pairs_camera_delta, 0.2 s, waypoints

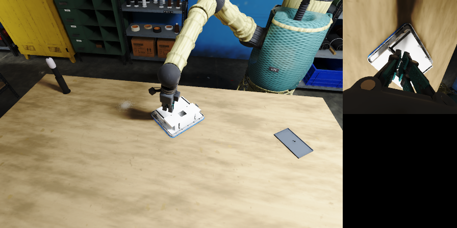R -15 -32 903, -3 50 86, 33 -81 48, 6. Base. Camera 750, -1 -68 -73

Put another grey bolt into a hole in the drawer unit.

position x=-18 y=+5 z=+3 rotation rx=-0.3 ry=-3.4 rz=-8.2 grip=-6 | base forward=+0 left=+0 turn_left=+0.0
